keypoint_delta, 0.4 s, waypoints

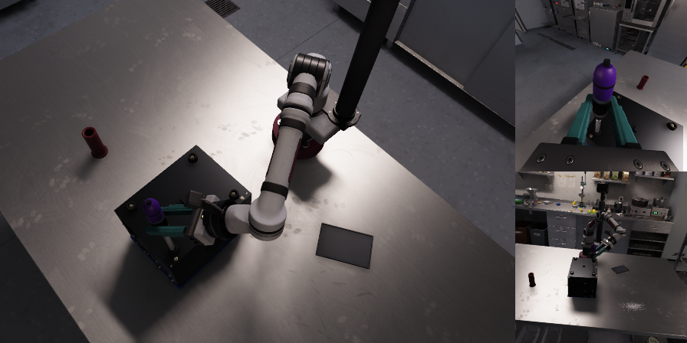R -163 742 295, -84 52 18, 23 4 97, 30. Camera 1078, 4 88 48, 100 -4 0

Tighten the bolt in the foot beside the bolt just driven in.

R501504500507502529493500471
